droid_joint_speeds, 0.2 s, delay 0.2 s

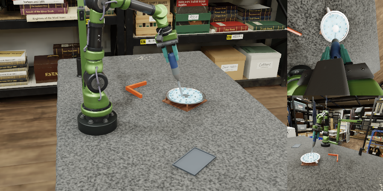R joints -9 0 16 109 -29 66 -58, 363 132 1000, 29 -4 -96, 90 -34 29, 34. Camera -90 -1337 1534, 19 88 -43, 98 -21 1

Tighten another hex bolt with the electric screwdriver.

[0.05, 0.55, -0.02, -0.74, -0.05, 0.79, -0.49, 1.00]
